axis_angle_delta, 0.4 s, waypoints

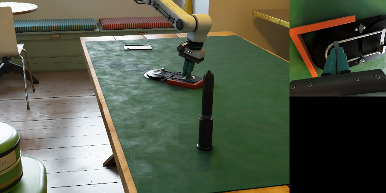R 849 -199 36, -15 20 -97, -71 66 24, 6. Base. Camera 336 -1912 578, 18 92 -34, 98 -19 0

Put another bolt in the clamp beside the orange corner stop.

position: -0.2 0.3 -0.1; rotation: -0.69 -0.72 -0.03 9.0; gripper: 0.4
base: 0.0 0.0 0.0
